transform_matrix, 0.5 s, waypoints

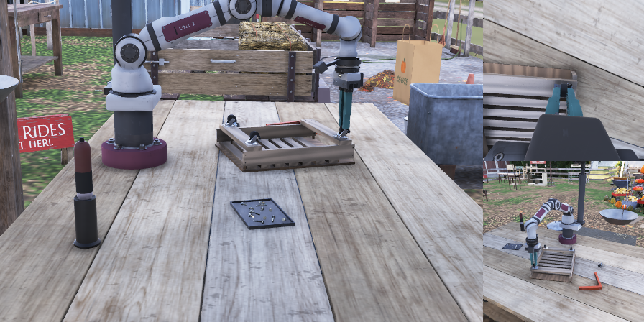R 556 28 105, 1 -2 -100, 30 -95 2, 10. Camera 271 -1607 475, 1 96 -28, 100 0 2
matrix: 0.955 0.297 0.012 0.556 0.298 -0.955 -0.016 0.028 0.007 0.019 -1.000 0.105; gripper: 0.010

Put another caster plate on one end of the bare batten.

matrix: 0.955 0.298 0.012 0.557 0.298 -0.954 -0.016 0.029 0.007 0.019 -1.000 0.102; gripper: 0.006
